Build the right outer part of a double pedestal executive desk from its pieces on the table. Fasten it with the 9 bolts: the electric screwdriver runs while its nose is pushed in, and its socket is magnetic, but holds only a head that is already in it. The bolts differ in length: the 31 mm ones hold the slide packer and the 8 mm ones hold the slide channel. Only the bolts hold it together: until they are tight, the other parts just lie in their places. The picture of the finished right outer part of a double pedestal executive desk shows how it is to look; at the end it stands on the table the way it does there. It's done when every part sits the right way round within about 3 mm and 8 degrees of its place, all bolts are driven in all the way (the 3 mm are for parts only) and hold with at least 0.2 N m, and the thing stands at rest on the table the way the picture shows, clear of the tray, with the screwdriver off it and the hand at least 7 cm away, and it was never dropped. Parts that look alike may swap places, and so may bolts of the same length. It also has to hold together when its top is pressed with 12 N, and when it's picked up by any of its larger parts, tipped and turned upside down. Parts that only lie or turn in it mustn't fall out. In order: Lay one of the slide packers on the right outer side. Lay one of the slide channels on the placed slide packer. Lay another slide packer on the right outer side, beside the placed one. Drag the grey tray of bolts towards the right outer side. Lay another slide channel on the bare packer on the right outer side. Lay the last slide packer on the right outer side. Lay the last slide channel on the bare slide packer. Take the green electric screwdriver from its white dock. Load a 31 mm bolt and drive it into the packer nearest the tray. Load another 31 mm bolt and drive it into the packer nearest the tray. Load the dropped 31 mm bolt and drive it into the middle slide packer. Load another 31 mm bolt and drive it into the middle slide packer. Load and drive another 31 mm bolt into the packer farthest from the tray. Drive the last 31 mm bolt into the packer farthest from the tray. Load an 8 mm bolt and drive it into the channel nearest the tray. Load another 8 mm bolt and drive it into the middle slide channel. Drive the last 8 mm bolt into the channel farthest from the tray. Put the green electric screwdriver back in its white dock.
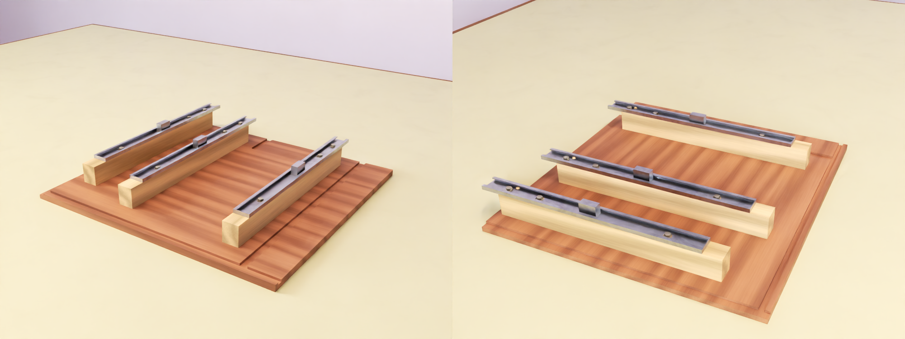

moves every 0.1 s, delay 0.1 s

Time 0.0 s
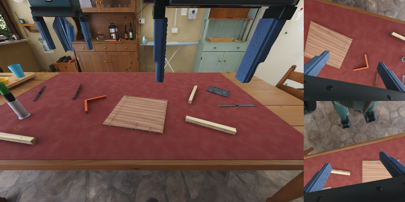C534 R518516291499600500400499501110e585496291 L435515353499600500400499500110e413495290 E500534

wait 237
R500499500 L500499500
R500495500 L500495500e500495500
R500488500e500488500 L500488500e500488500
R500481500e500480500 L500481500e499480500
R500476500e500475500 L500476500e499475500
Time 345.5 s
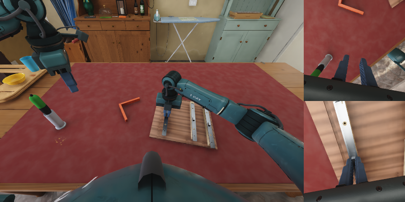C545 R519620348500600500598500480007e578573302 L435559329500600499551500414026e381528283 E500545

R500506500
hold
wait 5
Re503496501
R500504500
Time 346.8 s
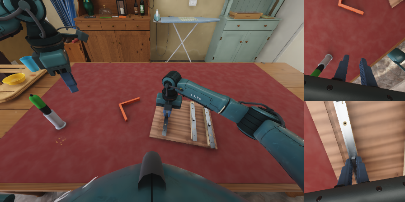C545 R519620348500600500598500481014e579572302 L435559329500600499551500414026e381528283 E500545

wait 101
R500500500
R500497500 L497500500500499500500
R500493500 L491501501500498500511
R501487500 L483502502500496500500
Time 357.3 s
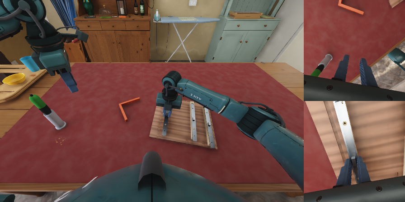C545 R519619347500600500598500481014e579571302 L434559329500600499552500414026e380528282 E500545

R503481499 L476503503500495500520
R508475497 L469504505500493500500
R513471495e515484502 L464504506500492500511
R521471492e525475500 L461505506500491500500
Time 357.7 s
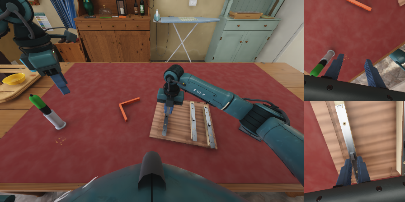C545 R522610347500600500598500480014e583566303 L423561331500600499560500420053e376530276 E500545

R529473490 L460505506500491500500
R534477487500500500500e535476490 L460505506500491500500
R537480485 L460505506500491500500
R539483485 L460505505500491501500
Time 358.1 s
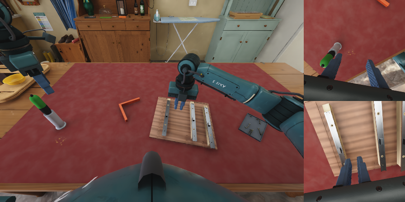C545 R535599342500600501598500480014e599557299 L405563334501600499570499429057e372532269 E500545

R540486485 L461505505500491501500
R541488484 L464506506500492500500
R540489483 L469507506500493500500
R535491485 L476508504500495501500
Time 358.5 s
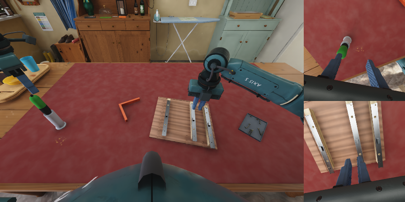C545 R553593334500600501598500481014e613553288 L388566337501600499579499438057e371533267 E500545

R529493488 L483507502500496501500
R520495492 L491506501
R512497495 L497504501
R506499498 L499502501
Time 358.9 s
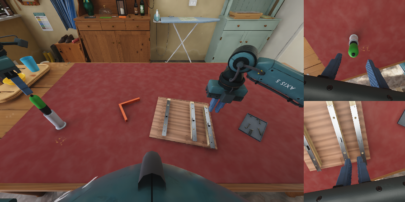C545 R564590330500600501598500480014e619551280 L382569337500600499582499442057e370534266 E500545

L500501500
R500500500
R499500500501500500500
hold
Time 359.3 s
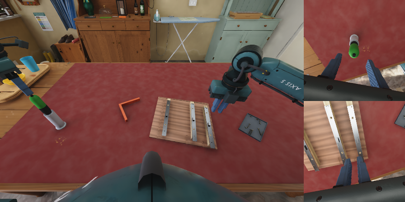C545 R565590329500600501598500481014e620551280 L382569337500600499582499442057e370534266 E500545

hold
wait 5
L500501500
L499504500
L499509501
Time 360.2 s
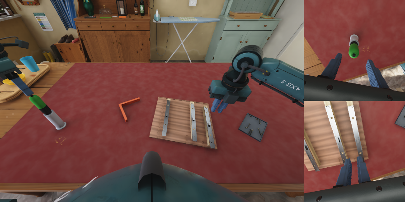C545 R565590329500600501598500481014e620551280 L382570337500600499582499442057e370534266 E500545

L500517501501500500500
L500523501
L499527500
L500528500500500500497
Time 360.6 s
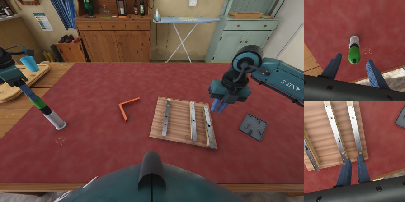C545 R565590329500600501598500481014e620551280 L382579338500600500582500442057e370536265 E500545

L500527500500500500507
L500525500500500500493
L500521500
L500515500
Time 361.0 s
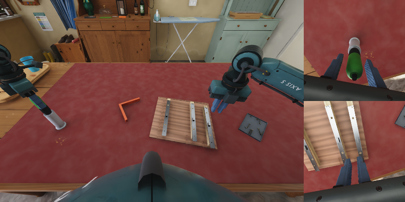C545 R565590329500600501598500481014e620551280 L382590338500600499582500442047e370539264 E500545

L500510500
L500506500
hold
hold
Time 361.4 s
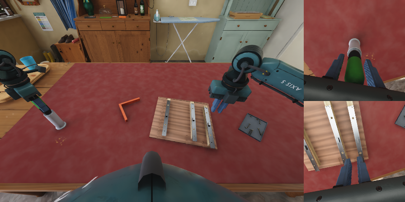C545 R565590329500600501598500481014e620551280 L382593338500600500582500442047e370539264 E500545

L500500500
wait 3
L501500500500500500460
L501501500500500500460
L500501500500500500460
L500500500500500500464
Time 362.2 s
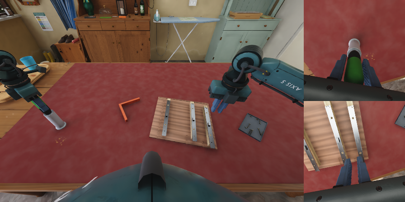C545 R565590329500600501598500481014e620551280 L382594338500600500582500442031e370539264 E500545

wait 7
L500499499
L500495499
L500490499
L500481500
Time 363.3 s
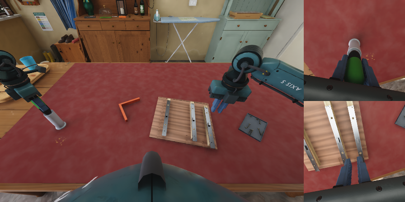C545 R565590329500600501598500481014e620551280 L382592337500600500582500442031e369539263 E500545

L500472501e501491502
L500466501
L500465500
L500465500
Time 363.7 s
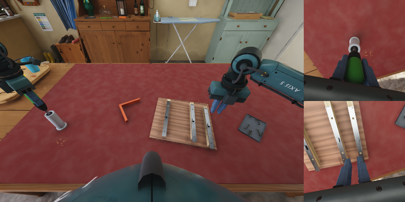C545 R565591329500600501598500481014e620551280 L382582338500600500582500442031e370537264 E500545

L500464501
L500466500
L500470500
L500478500
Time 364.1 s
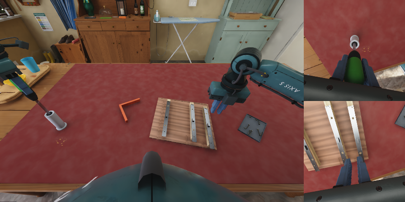C545 R565591329500600501598500481014e620551280 L382567338500600500582500442031e371534267 E500545

L501485500
L501492500
hold
hold
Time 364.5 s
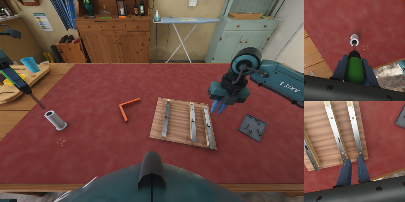C545 R565591329500600501598500481014e620551280 L382561338500600500582500442031e371533268 E500545

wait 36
B500498500
B500495500
R501500500 B500492500
B500488500
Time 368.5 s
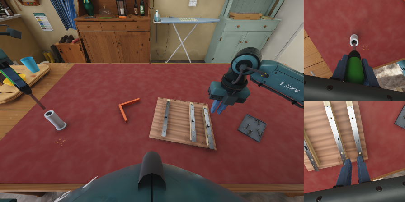C545 R565591329500600501598500481014e621551279 L382561338500600500582500442031e372533268 E500545

B500484500
B500481500
B500478500
B500475500
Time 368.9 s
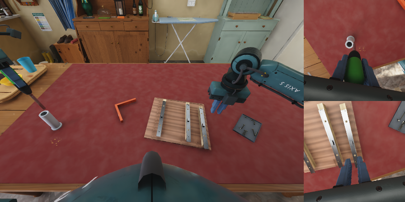C545 R565591329500600501598500481014e621551279 L382561338500600500582500442031e373533268 E500545

B500472500
B499470500
B499468500
B500467500
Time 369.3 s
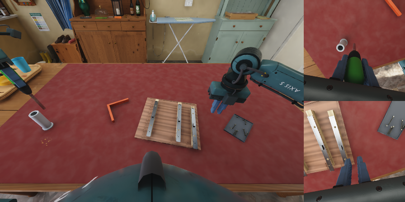C545 R565591329500600501598500481014e622551279 L382561338500600500582500442031e373533268 E500545

L500499500 B500465500
B500463500
B500462500
B500462500
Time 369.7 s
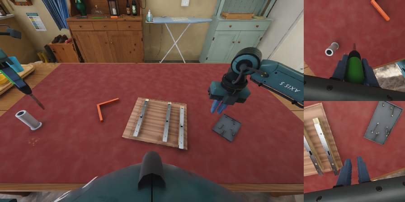C545 R565591329500600501598500481014e622551280 L382561338500600500582500442031e374533268 E500545

B500463500
B500463500
B499463500
B499464500
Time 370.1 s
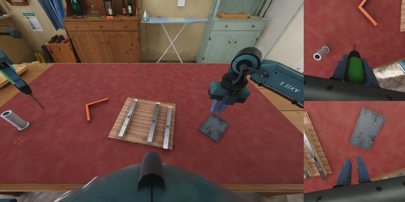C545 R565591329500600501598500481014e622551279 L382561338500600500582500442031e374533268 E500545

B500465500
B500467500
B500469500
B500471500
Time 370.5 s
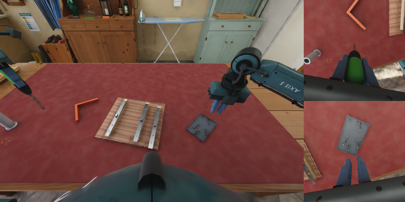C545 R565591329500600501598500481014e622551279 L382561338500600500582500442031e373533268 E500545

B500473500
B500476500
B500479500
B500483500
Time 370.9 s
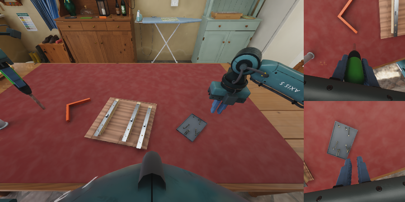C545 R565591329500600501598500481014e621551279 L382561338500600500582500442031e372533268 E500545

B500486500
B500489500
B500493500
B500497500
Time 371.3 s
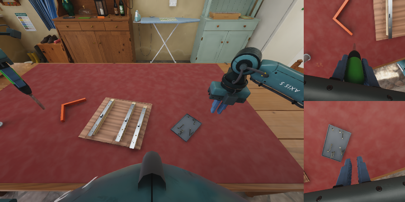C545 R565591329500600501598500481014e620551279 L382561338500600500582500442031e371533268 E500545

hold
hold
hold
hold
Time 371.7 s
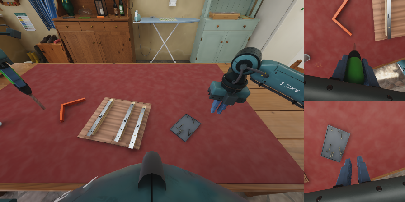C545 R565591329500600501598500481014e620551279 L382561338500600500582500442031e371533268 E500545

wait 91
R497503501500502500500
R493507502500505500500
R487513504500509500500
R481519506500512500500
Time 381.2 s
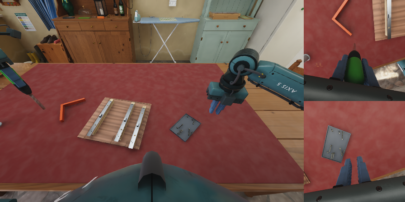C545 R563593330500600501597500475014e618553282 L382561338500600500582500442031e371533268 E500545

R475524507500515500500
R473527508500518500500
R472529509500519500500
R471530508500519500500
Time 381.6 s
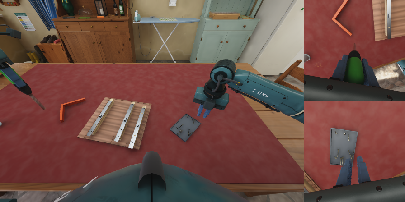C545 R552604333500600501588500452014e610560288 L382561338500600500582500442031e371533268 E500545

R473530507501518500500
R476529507501517500500
R482527505500514500500
R488524503500510500500
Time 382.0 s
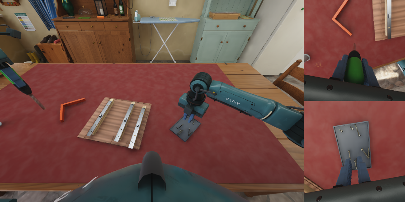C545 R540618337500600501572500431014e601568293 L382561338500600500582500442031e371533268 E500545

R493519502501505500500
R497514501501502500500
R499508501
R500505500500500500500
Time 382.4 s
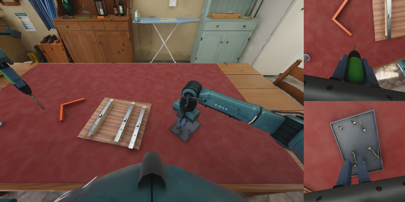C545 R538625337501600501566501425014e599571293 L382561338500600500582500442031e371533268 E500545

hold
hold
hold
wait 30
R500500500500500500496
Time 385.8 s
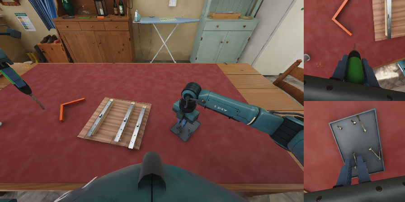C545 R538626337501600501567500425014e598571293 L382561338500600500582500442031e371533268 E500545

R501504500
R501508499
R501509499
R501507500
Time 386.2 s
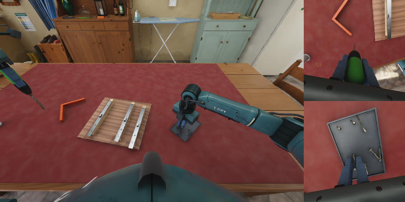C545 R538629337501600501567500425010e598572292 L382561338500600500582500442031e371533268 E500545

hold
R500501500
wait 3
R500501499
R500503499
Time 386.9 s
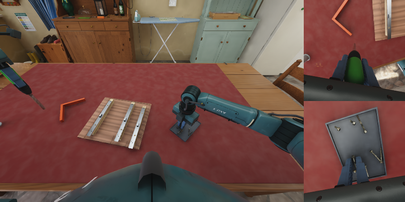C545 R538630337501600501567500425010e598572292 L382561338500600500582500442031e371533268 E500545

R500503499
R500504500
hold
R500503500500500500490
hold
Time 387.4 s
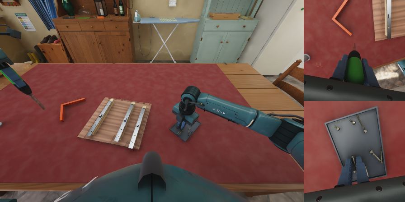C545 R538630337501600501567500425009e598572292 L382561338500600500582500442031e371533268 E500545

R500503500
R500502500
hold
hold
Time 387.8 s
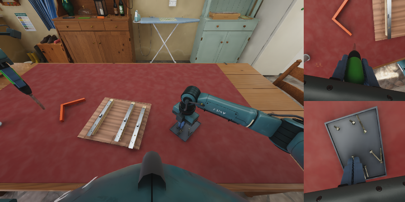C545 R538630337501600501567501426002e598572292 L382561338500600500582500442031e371533268 E500545

hold
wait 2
Re498505498
hold
hold
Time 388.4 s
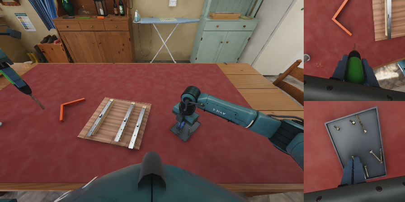C545 R538630337501600501567500426002e598573291 L382561338500600500582500442031e371533268 E500545

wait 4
R500501500 L502499500
R500498500 L506499499500499500500
R500494500500499501500 L513498498
R500488500500497502500 L522497497500498500500
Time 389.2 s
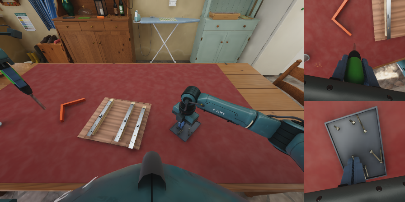C545 R538630337501600501567501426002e598573291 L384561337500600500582500443031e371533268 E500545

R498485500501493504500 L532497497500497500500
R496484500501488508500 L540497497500496500500
R495485499502483511500 L544497496500495500500
R494486498503479513500 L546497495500495499500
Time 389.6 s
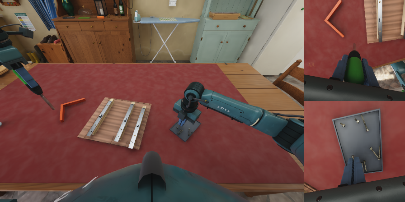C545 R537623337491600502576508436002e602571290 L399560336500600500585500447031e373533271 E500545

R493488497504477515500 L547497494500495499500
R491489497506476515500 L547496495500495500500e509490515
R491489497507477515500 L546496496499495500500
R490490497508478515500 L545496496499495500500e513485517
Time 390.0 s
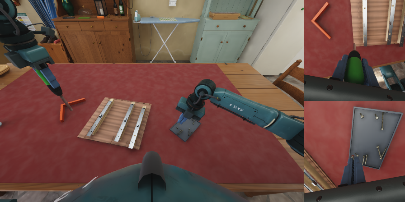C545 R533618336470595503590530468002e608570285 L419559334500600500589500454031e377530279 E500545

R490490497509478515500 L545497495500496500500
R489490496511478515500 L545496495501496499500
R488491495513479515500 L545497495500495499500e518491521
R488492495514480515500 L545497496500495500500
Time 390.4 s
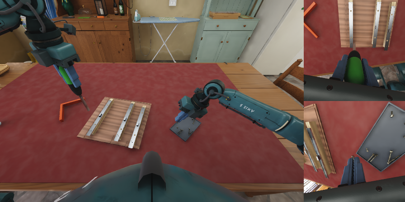C545 R528613334448585503585552504002e611571280 L439557332500600500592500460031e385525287 E500545

R488493495514481515500 L546496496500495500500
R488494495515482515500 L546497495500495499500
R487493495517482515500 L545497495500496499500
R487494495518483515500 L545497495500496500500
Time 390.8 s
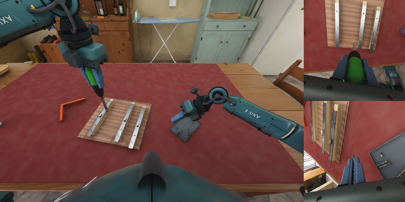C545 R523610332430571502566564540002e613575275 L460557330500600500595500468031e396522298 E500545

R488495495519485515500 L546496495500495500500
R488495495520486515500 L546496495500495500500
R487494494521487515500 L545496495500495500500e536489515
R488495494521488515500 L545496495500495500500
